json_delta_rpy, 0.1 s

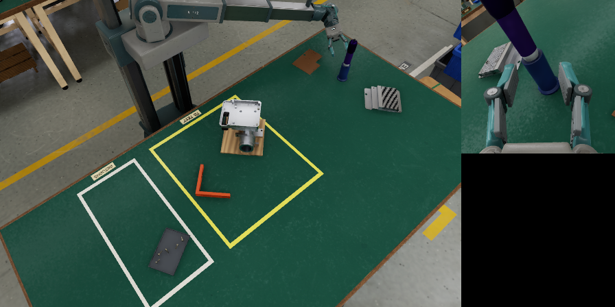R 578 639 103, 83 -52 -18, -55 -75 -37, 48. Base. Camera 1283 -489 1185, -45 31 -84, 62 78 -5

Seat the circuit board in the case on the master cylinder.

{"arm": {"position": {"x": -2.3, "y": -0.5, "z": -0.8}, "rotation": {"roll": 3.7, "pitch": -0.4, "yaw": -1.2}}}
